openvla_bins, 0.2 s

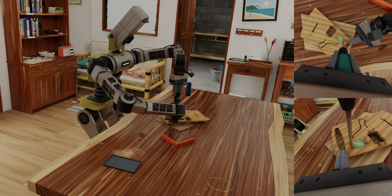R 147 127 1632, -13 29 95, 99 2 13, 0. L 182 -27 1624, -6 95 31, -76 16 -64, 32. Base. Camera 669, 6 -95 -31

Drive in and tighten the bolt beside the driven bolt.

128 128 128 128 128 128 0 129 129 123 128 128 128 0 128 128 128
